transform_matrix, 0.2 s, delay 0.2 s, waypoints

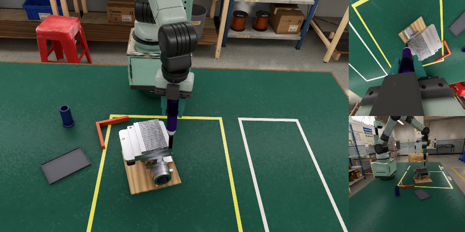R 484 45 301, 0 0 -100, -15 -99 0, 35. Camera 1090 14 869, -72 4 -70, 1 100 5
matrix: 0.989 -0.147 0.003 0.484 -0.147 -0.989 -0.004 0.045 0.003 0.003 -1.000 0.301; gripper: 0.035

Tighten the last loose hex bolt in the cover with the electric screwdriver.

matrix: 0.988 -0.154 0.001 0.484 -0.154 -0.988 -0.001 0.045 0.001 0.001 -1.000 0.298; gripper: 0.027
